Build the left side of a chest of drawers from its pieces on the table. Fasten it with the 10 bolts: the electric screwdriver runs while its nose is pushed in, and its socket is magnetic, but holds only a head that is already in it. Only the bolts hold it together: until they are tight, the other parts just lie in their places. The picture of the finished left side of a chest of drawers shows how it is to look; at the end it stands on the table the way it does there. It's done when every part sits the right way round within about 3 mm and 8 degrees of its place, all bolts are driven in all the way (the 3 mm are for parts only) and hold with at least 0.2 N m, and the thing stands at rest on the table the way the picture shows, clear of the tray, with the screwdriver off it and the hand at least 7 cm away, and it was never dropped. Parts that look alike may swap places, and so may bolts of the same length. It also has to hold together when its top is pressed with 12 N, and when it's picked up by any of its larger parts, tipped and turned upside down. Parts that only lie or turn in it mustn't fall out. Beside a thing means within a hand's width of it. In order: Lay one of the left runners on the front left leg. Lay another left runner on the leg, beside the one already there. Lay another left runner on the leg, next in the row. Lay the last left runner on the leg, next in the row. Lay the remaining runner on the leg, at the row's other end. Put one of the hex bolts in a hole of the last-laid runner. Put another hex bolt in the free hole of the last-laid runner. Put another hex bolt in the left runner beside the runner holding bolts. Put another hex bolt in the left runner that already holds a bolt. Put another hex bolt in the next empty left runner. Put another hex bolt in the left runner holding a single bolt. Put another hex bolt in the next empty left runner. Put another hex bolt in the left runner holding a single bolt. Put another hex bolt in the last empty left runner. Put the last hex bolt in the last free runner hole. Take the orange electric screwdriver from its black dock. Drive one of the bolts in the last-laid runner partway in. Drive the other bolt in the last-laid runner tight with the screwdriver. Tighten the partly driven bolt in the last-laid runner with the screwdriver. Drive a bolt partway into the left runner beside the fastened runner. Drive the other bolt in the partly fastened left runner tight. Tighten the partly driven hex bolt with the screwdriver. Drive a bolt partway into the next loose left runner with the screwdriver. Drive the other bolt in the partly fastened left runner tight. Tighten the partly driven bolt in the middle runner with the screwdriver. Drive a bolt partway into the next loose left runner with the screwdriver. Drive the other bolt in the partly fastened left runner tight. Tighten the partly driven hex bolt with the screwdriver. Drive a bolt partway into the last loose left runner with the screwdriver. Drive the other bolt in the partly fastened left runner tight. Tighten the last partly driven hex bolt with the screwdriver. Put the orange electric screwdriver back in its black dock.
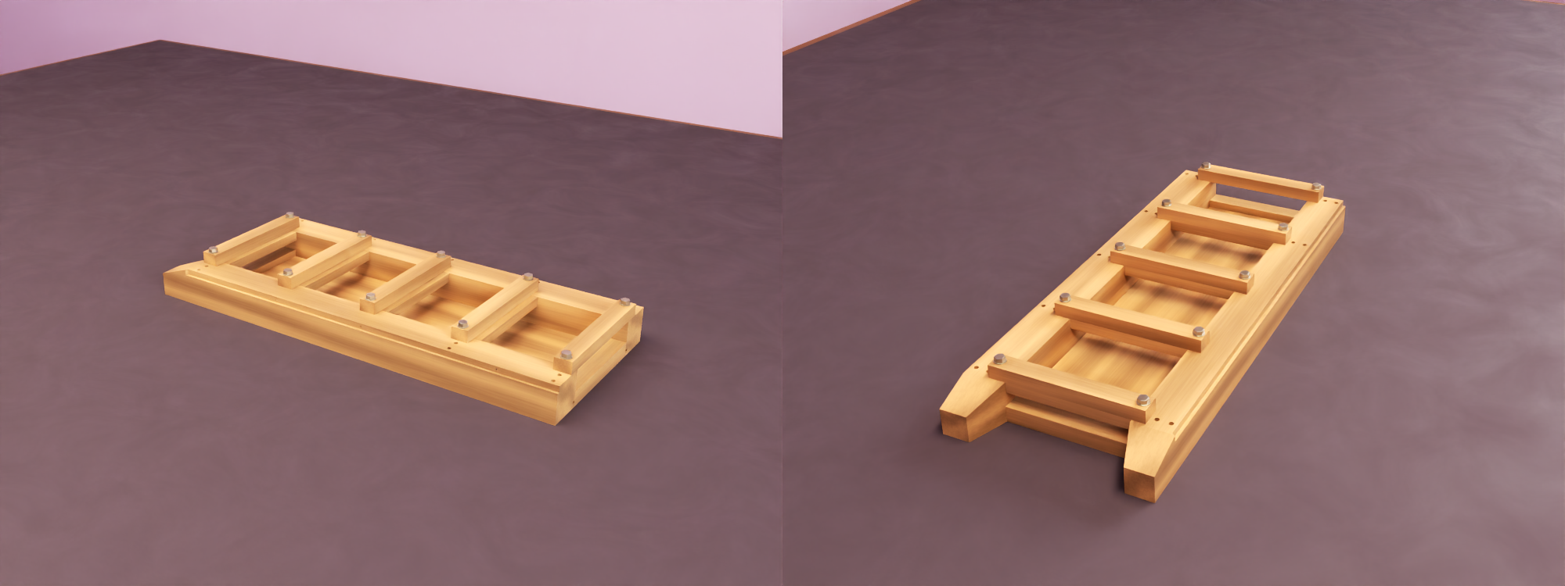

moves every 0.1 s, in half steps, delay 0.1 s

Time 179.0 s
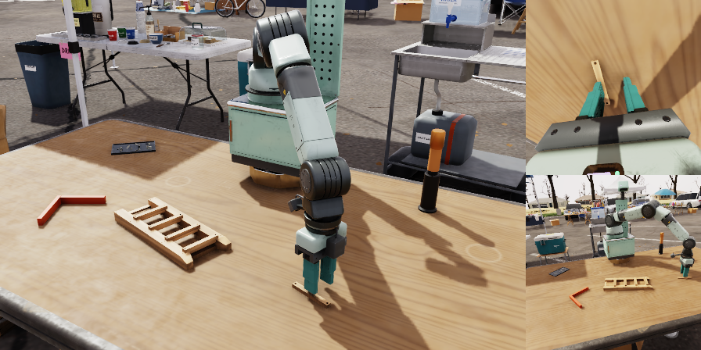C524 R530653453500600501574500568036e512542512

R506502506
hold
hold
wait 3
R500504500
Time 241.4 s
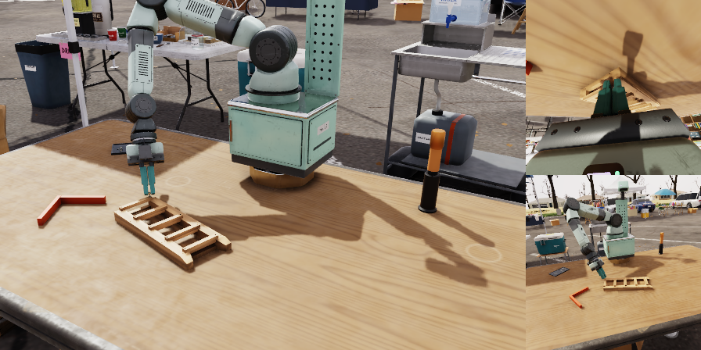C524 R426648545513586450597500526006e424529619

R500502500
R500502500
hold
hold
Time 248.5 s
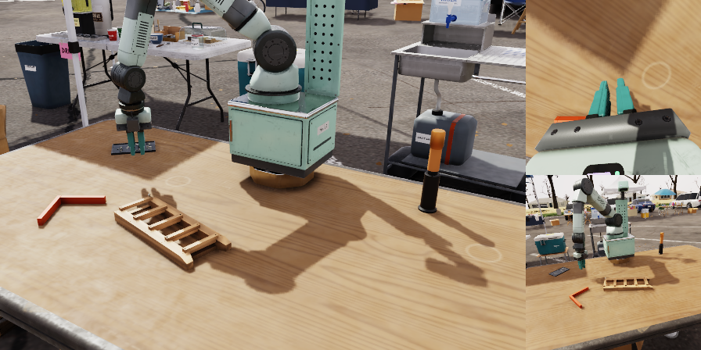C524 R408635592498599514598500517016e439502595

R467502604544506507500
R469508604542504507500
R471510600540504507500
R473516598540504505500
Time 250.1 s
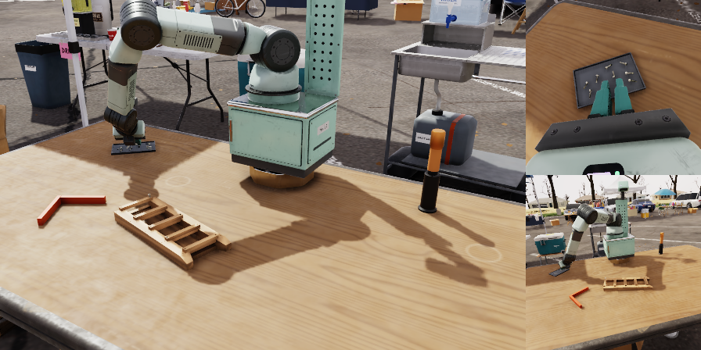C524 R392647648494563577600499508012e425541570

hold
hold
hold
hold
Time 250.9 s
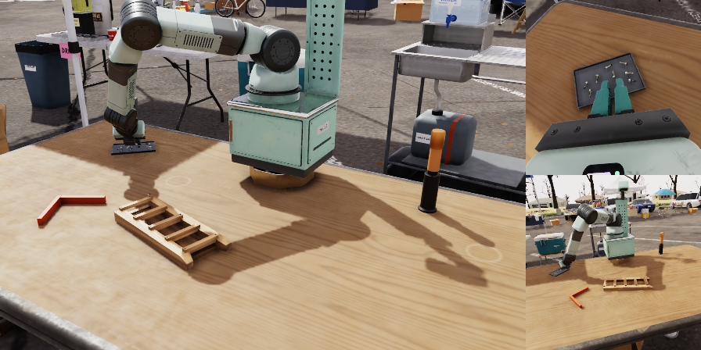C524 R392647648494563577600499508012e425541570

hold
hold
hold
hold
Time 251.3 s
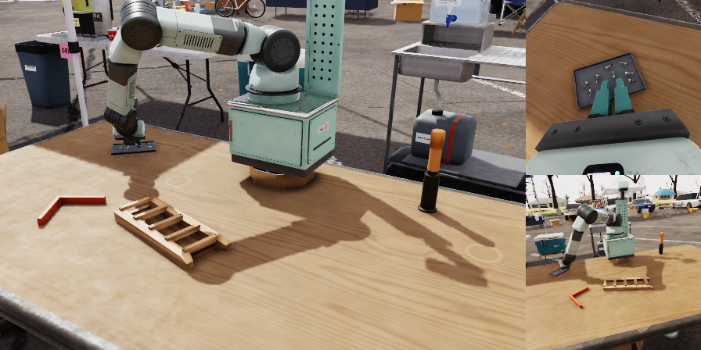C524 R392647648494563577600499508012e425541570

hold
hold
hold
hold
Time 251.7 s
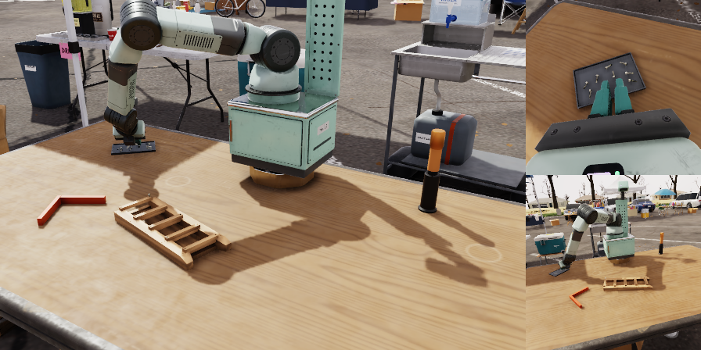C524 R392647648494563577600499508012e425541570

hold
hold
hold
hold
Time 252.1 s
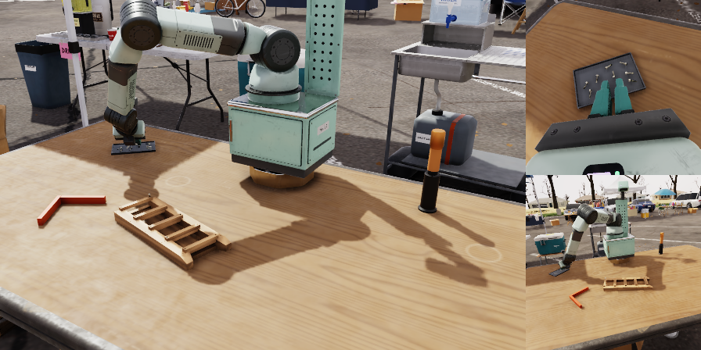C524 R392647648494563577600499508012e425541570

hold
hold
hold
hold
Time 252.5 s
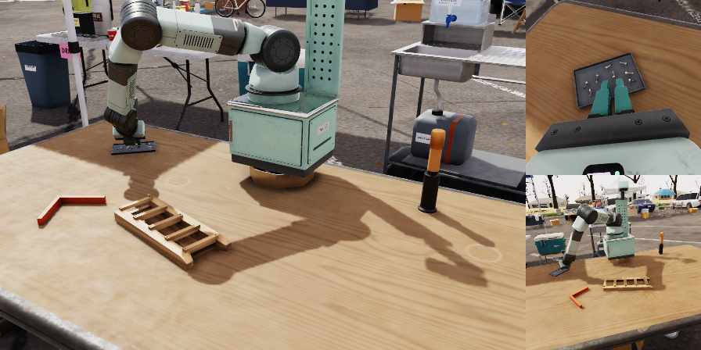C524 R392647648494563577600499508012e425541570

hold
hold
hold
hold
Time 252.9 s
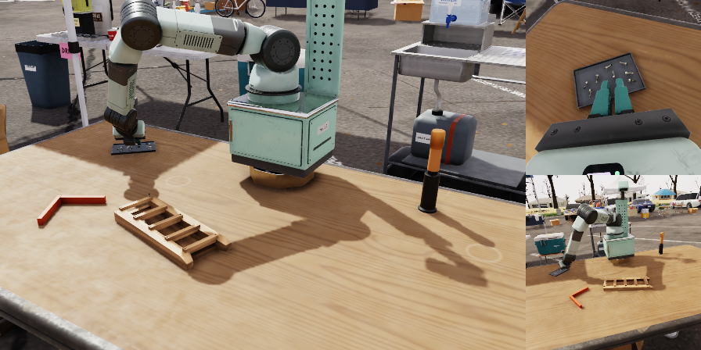C524 R392647648494563577600499508012e425541570

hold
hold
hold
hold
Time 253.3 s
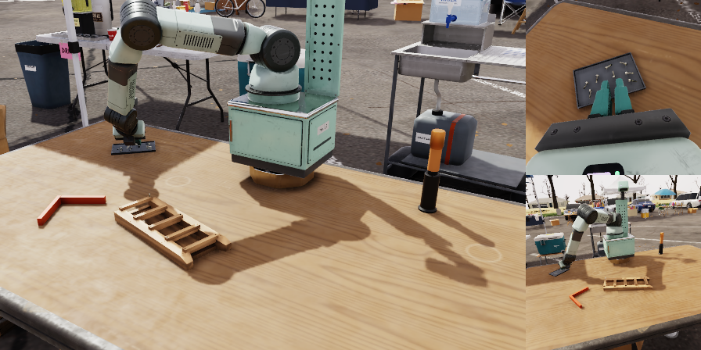C524 R392647648494563577600499508012e425541570

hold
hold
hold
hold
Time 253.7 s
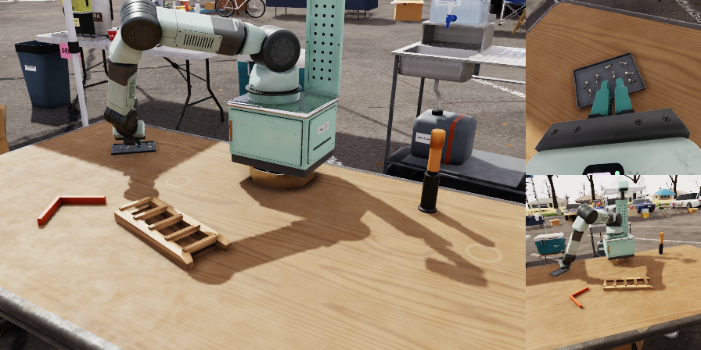C524 R392647648494563577600499508012e425541570

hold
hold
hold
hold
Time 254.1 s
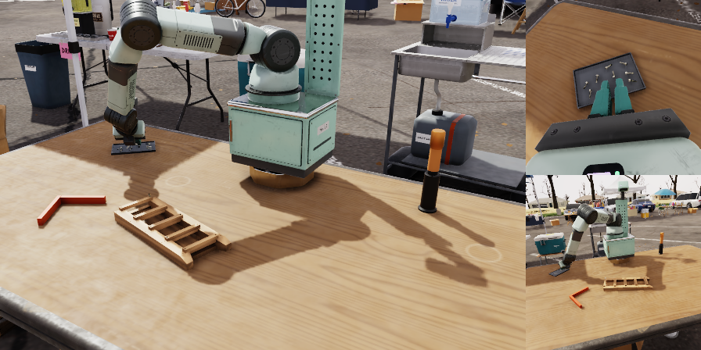C524 R392647648494563577600499508012e425541570

R500502510
R500504522500498500500
R498506532
R498506536500498500500
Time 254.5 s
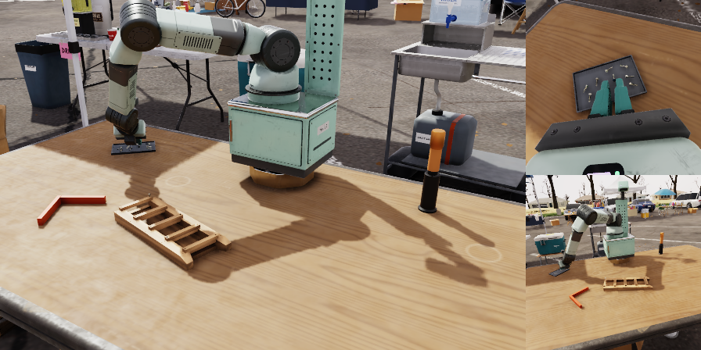C524 R392648651494563577600499509012e424542571

R498508536
R498512534
R498516522500498500500
R500516508
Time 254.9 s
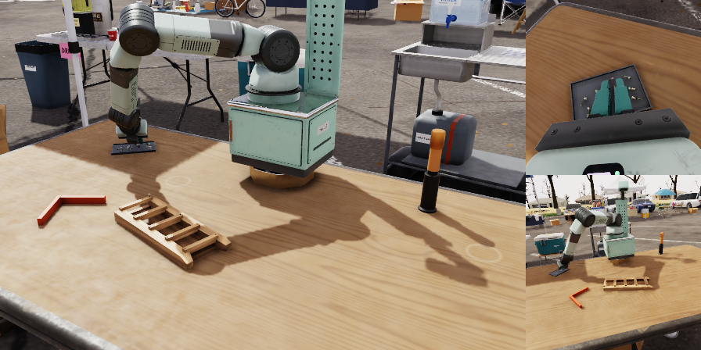C524 R391650658493563577600499509012e422545574

R500510502
hold
hold
hold
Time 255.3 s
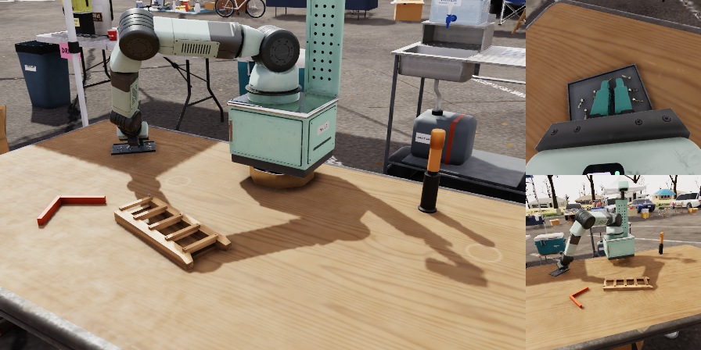C524 R391652659493563577599499510012e422548574

hold
hold
hold
R500504500
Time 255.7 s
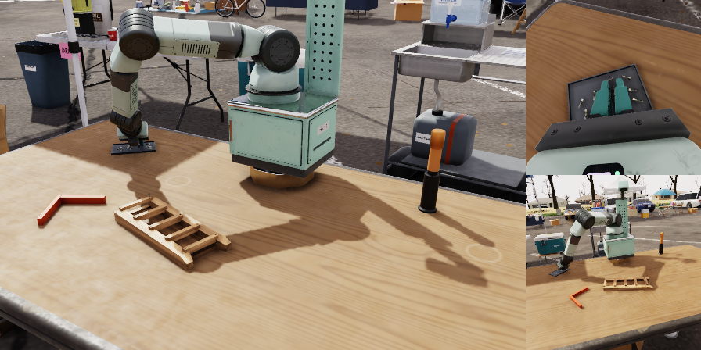C524 R391652659493563577599499510012e422548574

R500508498
R500510498
R500508500
R500506500
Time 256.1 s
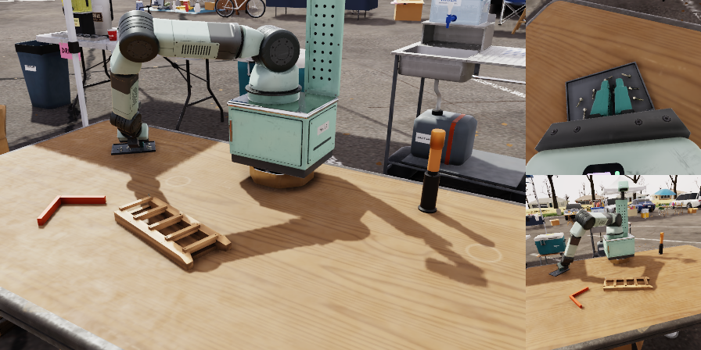C524 R391653658493563577599499510012e422549574

R500500500
hold
hold
hold
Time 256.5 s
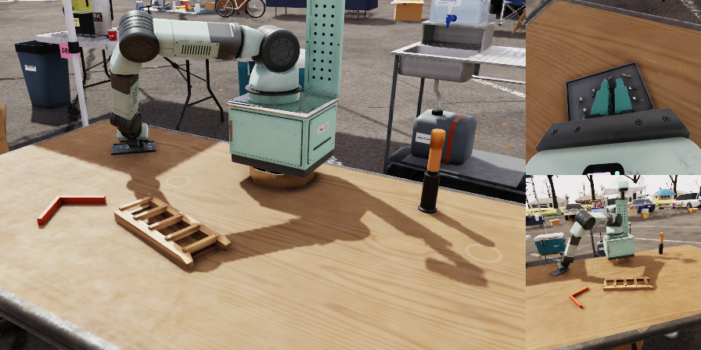C524 R391653658493563577599499510012e422550574

hold
hold
hold
hold
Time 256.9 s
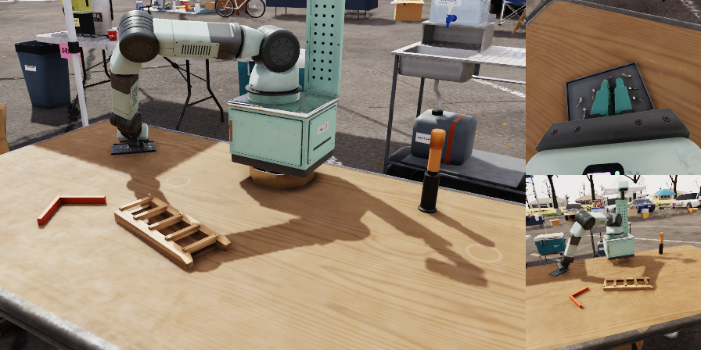C524 R391653659493563577599499510012e422550574

R500502500500500500488
hold
hold
hold
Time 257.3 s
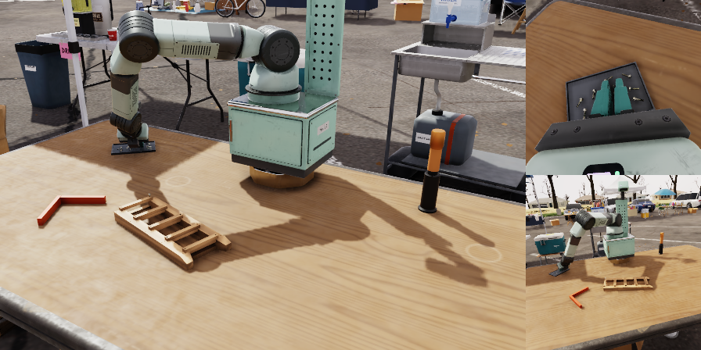C524 R391653658492563577599499510007e422550574

hold
hold
hold
hold
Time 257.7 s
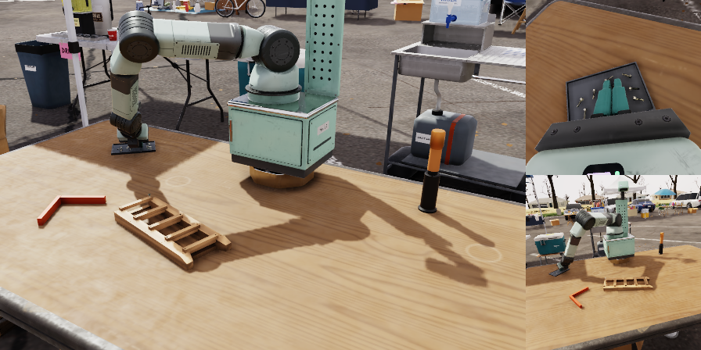C524 R391653658492563577599499510006e422550574

hold
hold
hold
hold
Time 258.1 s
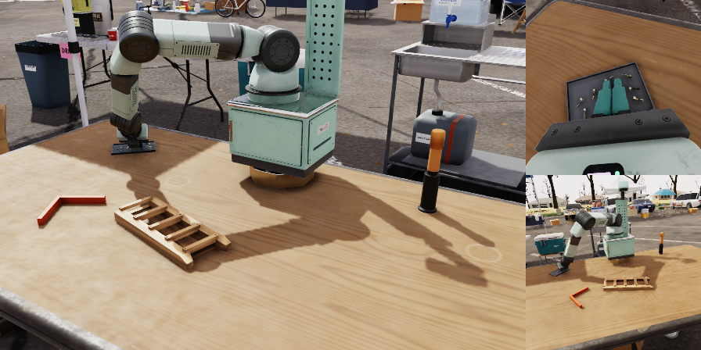C524 R391653658492563577599499510006e422550574

hold
hold
hold
hold
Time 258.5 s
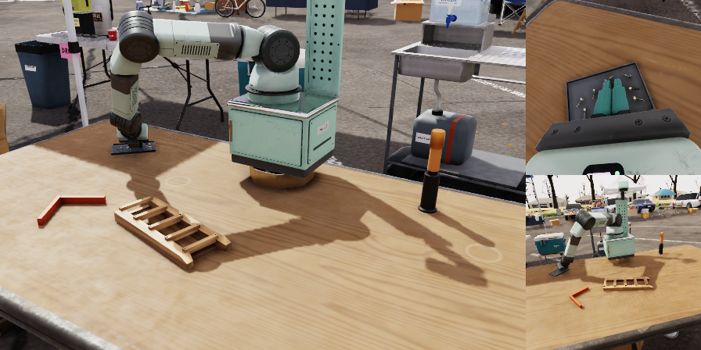C524 R391653658492563577599499510006e422550574

hold
hold
R502498500
R502484498
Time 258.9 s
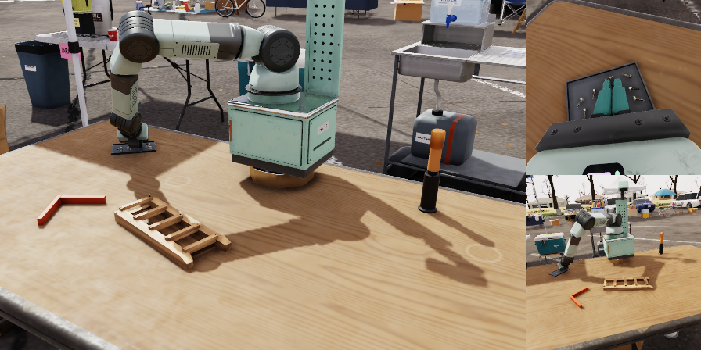C524 R391653658492563577599499510006e422550574

R500464490496498500500
R502450466490494500500
R509444440482490498500
R511452418476488496500
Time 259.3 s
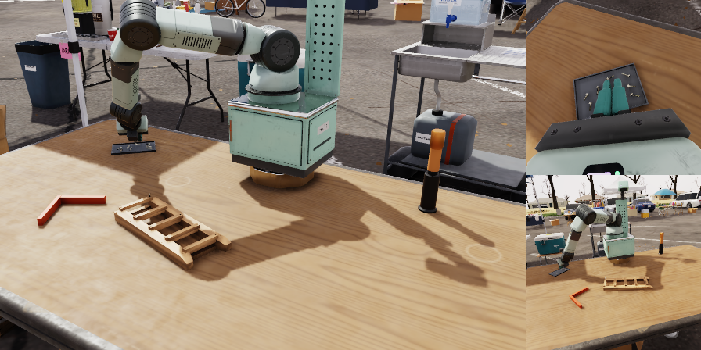C524 R392645653490567573599500514006e424541572

R511462404474486496500
R513468398472484494500
R515472398472482492500
R515478394470482490500
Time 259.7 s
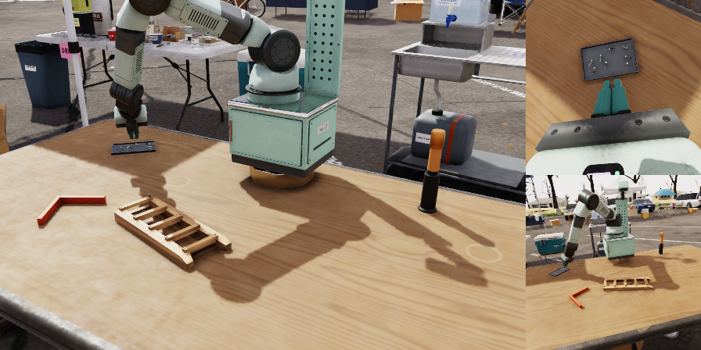C524 R395637633485581557597500525006e432521572

R515486394468482488500
R517492396466480488500
R517496398466480486500
R515496400468480484500
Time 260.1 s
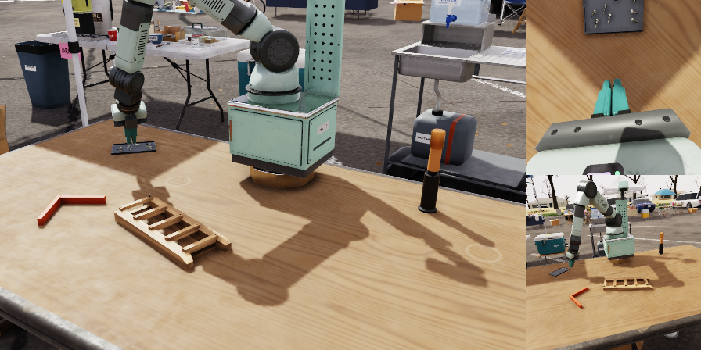C524 R398634610486593535592499539006e438506583

R515496398466478482500
R515498394466478482500
R515502390468480480500
R514506386468480478500
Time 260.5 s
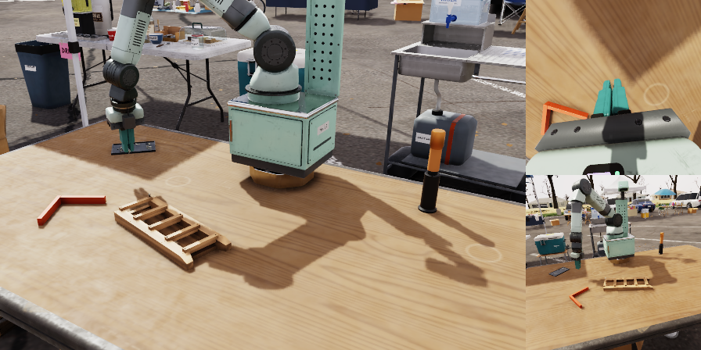C524 R402633588495599511585498553006e438502598

R509506388468478476500
R509504394470478476500
R511502394470480476500
R515502392472482474500
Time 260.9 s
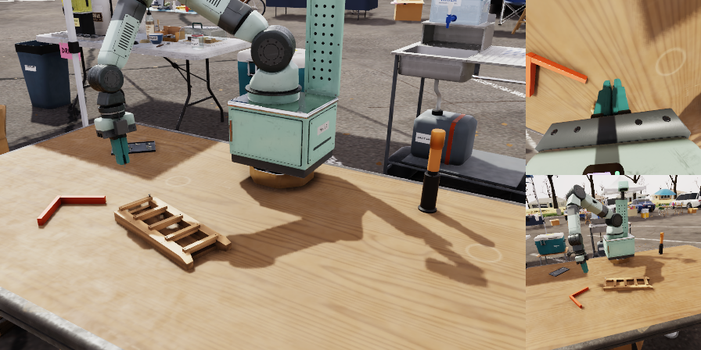C524 R404634564513599490574497567006e432511608

R517504392474482474500
R515510392476480474500
R513516398478482476500
R511522418484486480500
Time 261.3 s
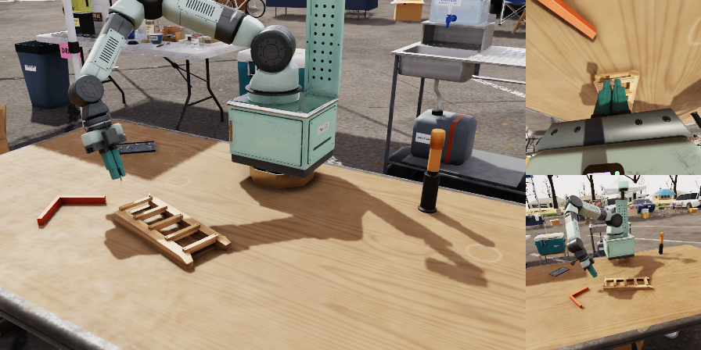C524 R408635541534591476563497577006e424527608

R509528438488490484500
R504532466
R502528488496498498500
R502518498498500500500
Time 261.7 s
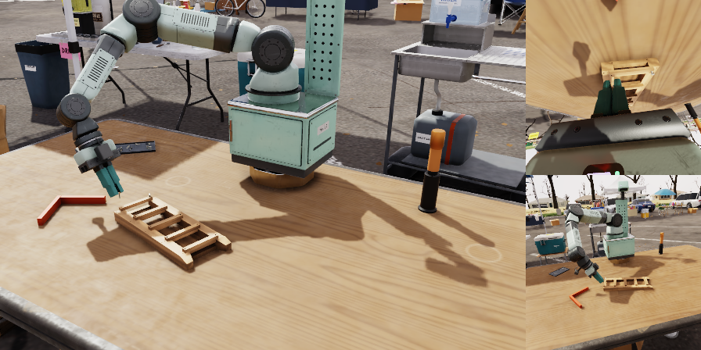C524 R409641530544585472558497581006e419542602

hold
hold
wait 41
R500502500
R498510500
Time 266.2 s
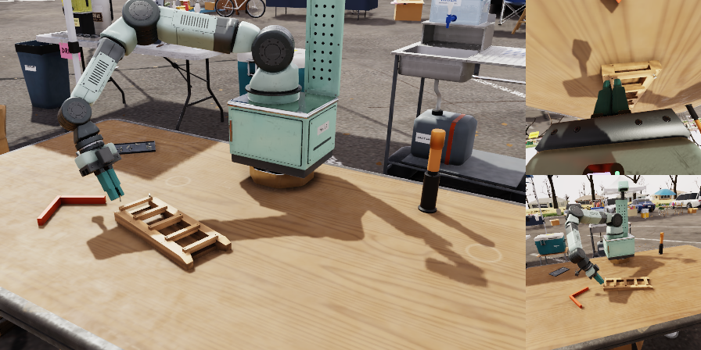C524 R409643530544585472558497581006e418543602

R498516498
R500514498
R500508500
hold
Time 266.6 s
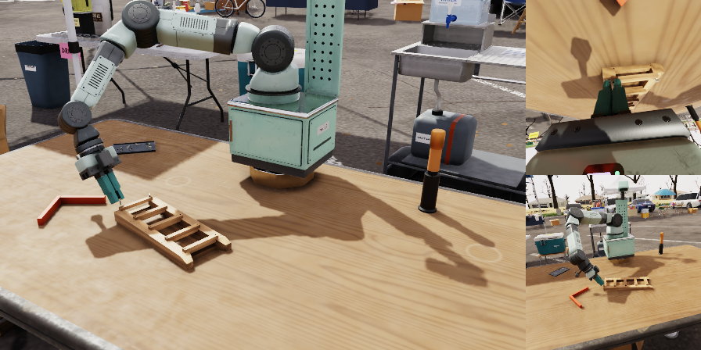C524 R409645530544585472558497581006e418545601

hold
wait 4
R500502500
R500504500
R500504500
